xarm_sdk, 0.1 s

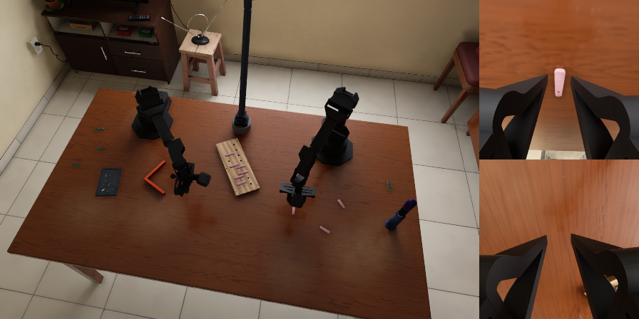R 460 -160 95, 0 0 -100, -100 6 0, 28. L 417 311 25, 26 0 -97, 2 100 0, 26. Camera 1114 200 1395, -54 -10 -83, -18 98 -1
right.set_servo_cartesian([459.7, -159.8, 94.7, -179.9, 0.1, -93.5])
right.set_gripper_position(356)
left.set_servo_cartesian([416.6, 311.5, 25.2, -180.0, 14.8, 179.0])
left.set_gripper_position(340)

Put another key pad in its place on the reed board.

right.set_servo_cartesian([478.8, -204.6, 95.8, -179.9, 0.1, -99.3])
left.set_servo_cartesian([416.4, 311.8, 25.3, -180.0, 14.8, 179.0])
